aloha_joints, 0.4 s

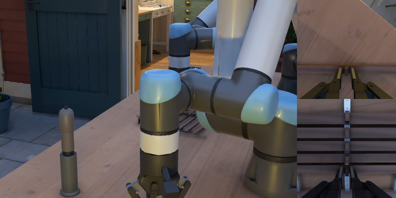R joints 37 26 107 132 90 44, 436 30 40, -2 1 -100, 13 99 0, 15. L joints -77 0 143 143 90 48, 263 711 35, -1 0 -100, 82 57 -1, 20. Camera 13 1418 513, 35 -89 -29, -93 -37 1
[-1.345, -0.005, 2.501, 2.493, 1.571, 0.832, 0.23, 0.640, 0.449, 1.865, 2.303, 1.563, 0.773, 0.17]

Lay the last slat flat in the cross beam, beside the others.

[-1.349, -0.002, 2.505, 2.502, 1.570, 0.829, 0.23, 0.640, 0.449, 1.864, 2.302, 1.563, 0.773, 0.17]
